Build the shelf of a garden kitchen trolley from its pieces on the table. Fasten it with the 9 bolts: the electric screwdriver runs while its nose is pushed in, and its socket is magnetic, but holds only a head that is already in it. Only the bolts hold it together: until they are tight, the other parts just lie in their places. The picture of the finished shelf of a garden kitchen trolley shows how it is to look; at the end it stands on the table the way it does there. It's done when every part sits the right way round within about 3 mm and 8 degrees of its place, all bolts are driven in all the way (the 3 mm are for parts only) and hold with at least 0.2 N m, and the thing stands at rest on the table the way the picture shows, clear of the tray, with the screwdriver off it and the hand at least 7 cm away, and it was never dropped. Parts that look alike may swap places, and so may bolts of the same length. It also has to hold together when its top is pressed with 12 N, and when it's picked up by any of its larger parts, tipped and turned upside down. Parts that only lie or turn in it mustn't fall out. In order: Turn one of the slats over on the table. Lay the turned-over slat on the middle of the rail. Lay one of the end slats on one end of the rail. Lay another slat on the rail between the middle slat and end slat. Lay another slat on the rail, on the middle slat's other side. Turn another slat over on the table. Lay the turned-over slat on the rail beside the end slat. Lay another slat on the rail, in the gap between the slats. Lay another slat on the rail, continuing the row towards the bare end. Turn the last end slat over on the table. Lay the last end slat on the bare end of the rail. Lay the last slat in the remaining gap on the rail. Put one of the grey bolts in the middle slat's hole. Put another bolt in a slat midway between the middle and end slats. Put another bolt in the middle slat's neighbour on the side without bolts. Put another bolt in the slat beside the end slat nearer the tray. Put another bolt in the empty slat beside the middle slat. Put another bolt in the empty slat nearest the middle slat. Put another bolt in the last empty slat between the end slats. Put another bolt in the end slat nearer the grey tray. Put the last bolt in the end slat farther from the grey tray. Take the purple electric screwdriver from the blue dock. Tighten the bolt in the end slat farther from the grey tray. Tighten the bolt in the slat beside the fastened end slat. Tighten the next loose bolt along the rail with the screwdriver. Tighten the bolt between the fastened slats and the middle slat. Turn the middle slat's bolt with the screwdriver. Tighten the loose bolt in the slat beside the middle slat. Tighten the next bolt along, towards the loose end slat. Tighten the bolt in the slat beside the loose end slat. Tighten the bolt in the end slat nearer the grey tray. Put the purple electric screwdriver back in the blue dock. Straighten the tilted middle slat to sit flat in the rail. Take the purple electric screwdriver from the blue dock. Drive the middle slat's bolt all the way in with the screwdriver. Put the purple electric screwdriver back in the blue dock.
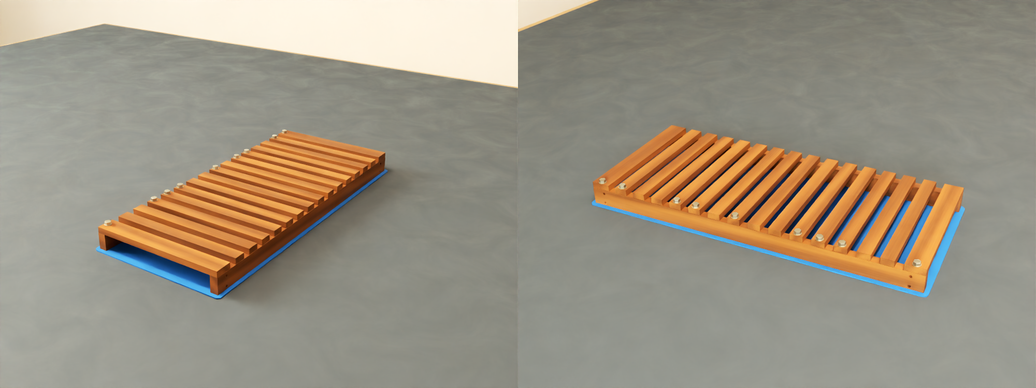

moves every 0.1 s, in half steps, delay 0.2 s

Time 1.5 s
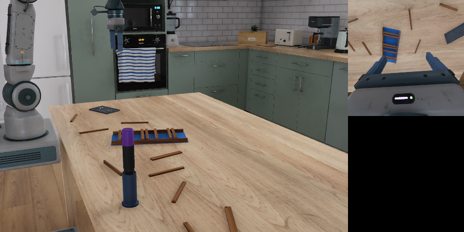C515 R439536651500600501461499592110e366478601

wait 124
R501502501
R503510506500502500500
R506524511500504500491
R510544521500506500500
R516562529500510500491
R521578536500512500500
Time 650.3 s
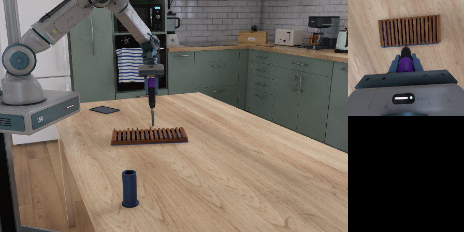C515 R473586655504592461401499487031e426480625

R494506500
R500506497
R500504497
R500502497
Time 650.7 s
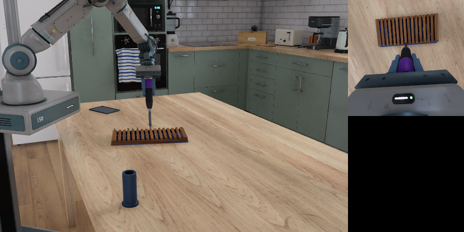C515 R471587656504592461401499487031e425479625

R500500494
hold
R500498494
hold
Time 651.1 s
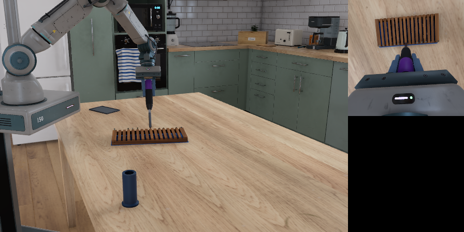C515 R471588655504592461401499487031e425480625

R501498493501500501500
R505492480514500502500
R508488466530502503500
R507486455537500505500
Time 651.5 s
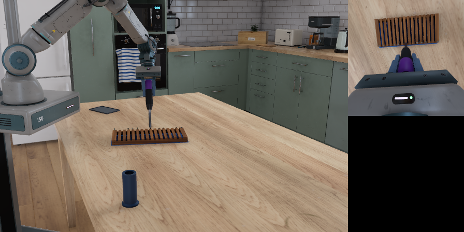C515 R471587653503594465401498487031e425478622

R507490455537500505500
R509492456537500505500
R509496459533500503500
R505496472520500502500
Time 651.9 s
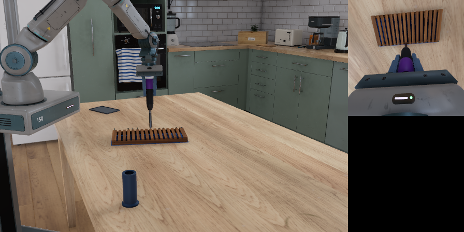C515 R473585644499600492401498487031e424471602

hold
hold
hold
hold
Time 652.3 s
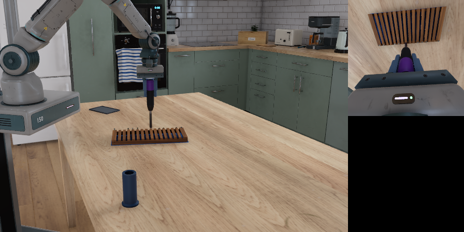C515 R474585641498600501401499487031e424470596

hold
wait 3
R499500499
R499504499
R500506500
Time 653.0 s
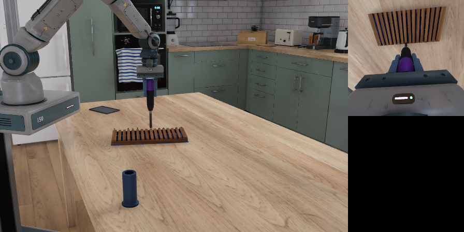C515 R474585640498600501401499487031e424470596

R501508499
R500510500
R497510500
R499510499
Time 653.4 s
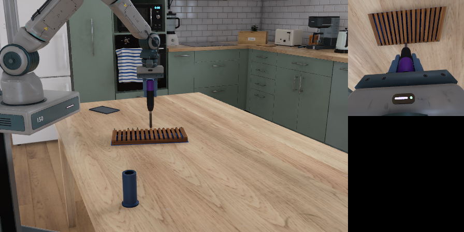C515 R474586641498600501401498487031e424471596

hold
hold
R498508496
R497508497
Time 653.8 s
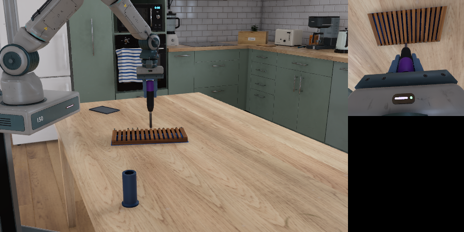C515 R474586641499600501401499487031e424471596

R496510499
hold
R499510499
hold
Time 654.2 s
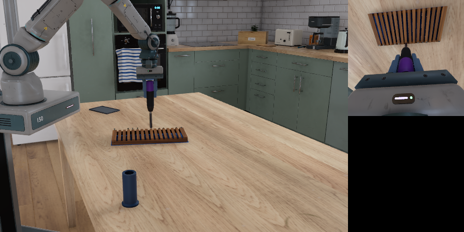C515 R473586641500600501401500487031e424470596

hold
R499512499
hold
R499512499
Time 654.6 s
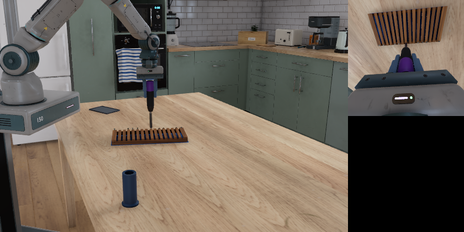C515 R474586640499600501401499487031e424471596

R500498500
hold
hold
R499506499500500500500
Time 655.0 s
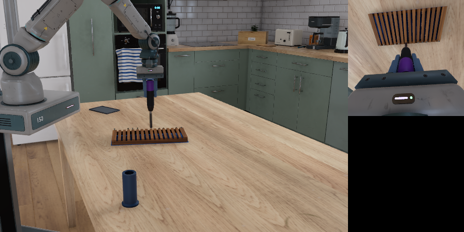C515 R474585641499600501401499487031e424470596

hold
hold
hold
hold
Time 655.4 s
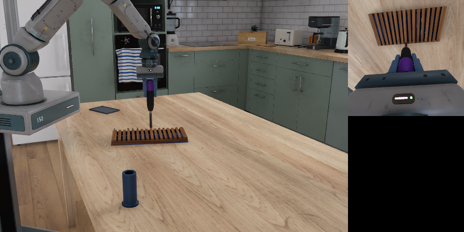C515 R473585641499600501401499487031e424470596

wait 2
R500506497
hold
R501506499
R501504501
hold
R496506502
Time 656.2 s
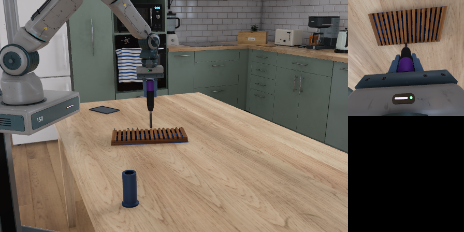C515 R474586640499600502401499487031e424471596

R494506500
R493506499
hold
R496504496
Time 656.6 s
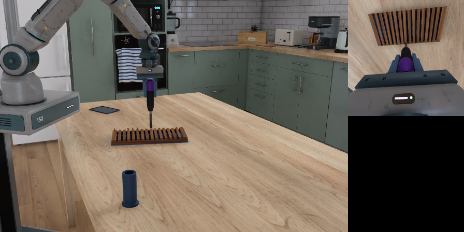C515 R473586641499600501401500487031e423470596

hold
R500506497
R501506499
R500506500
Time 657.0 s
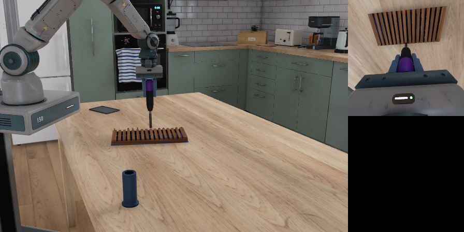C515 R473585640500600502401500487031e423470596

hold
R499508499
hold
hold
